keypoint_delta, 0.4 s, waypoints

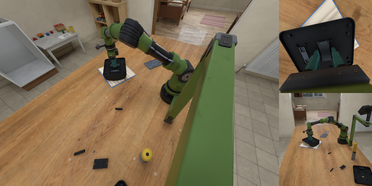R -197 460 621, 0 100 2, -14 -2 99, 41. Camera 537, 0 81 59, 100 0 0

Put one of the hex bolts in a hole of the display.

R527486511492499502509500494
